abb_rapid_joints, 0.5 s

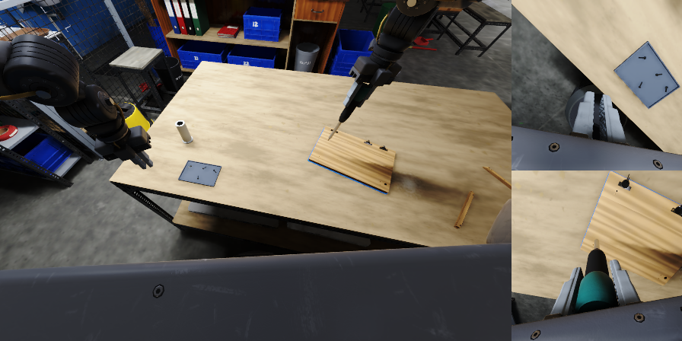R joints 123 33 -130 79 -71 38 -50, 587 -341 242, -4 14 -99, 5 -99 -14, 36. L joints 116 49 -118 124 -72 10 1, 442 322 150, 1 -4 -100, 33 -94 4, 9. Torso joints 661. Base. Camera 121 -4 583, 54 -3 -84, -5 -100 0
T_ROB_R: MoveAbsJ [123.3,33.1,-130.0,79.5,-70.7,38.1,-50.2], vmax, fine, tool0;
T_ROB_R: g_MoveTo 35.5;
T_ROB_L: MoveAbsJ [116.1,49.1,-118.0,123.7,-71.9,9.8,1.4], vmax, fine, tool0;
T_ROB_L: g_MoveTo 9.5;
Set_torso [660.9];
Set_base [0.0,0.0,0.0];

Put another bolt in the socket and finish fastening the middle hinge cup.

T_ROB_R: MoveAbsJ [120.4,35.3,-136.8,62.1,-76.3,37.0,-43.7], vmax, fine, tool0;
T_ROB_R: g_MoveTo 0.0;
T_ROB_L: MoveAbsJ [116.7,48.4,-118.7,123.7,-73.6,10.0,4.6], vmax, fine, tool0;
T_ROB_L: g_MoveTo 9.8;
